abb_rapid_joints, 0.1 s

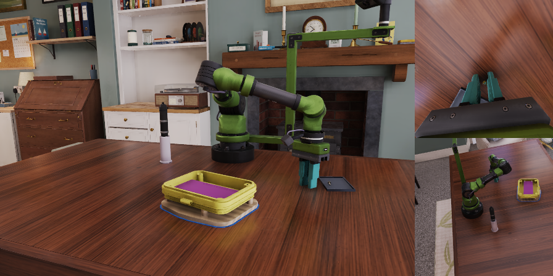R joints 0 68 77 110 -100 86 -68, 248 313 14, 4 -3 -100, -53 -85 0, 20. Camera 1210 401 343, -90 -38 -20, -38 92 -2
MoveAbsJ [-0.2,67.7,76.5,110.4,-99.9,86.5,-67.8], vmax, fine, tool0;
g_MoveTo 20.0;

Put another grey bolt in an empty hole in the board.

MoveAbsJ [0.1,67.7,76.6,109.7,-98.4,85.9,-74.4], vmax, fine, tool0;
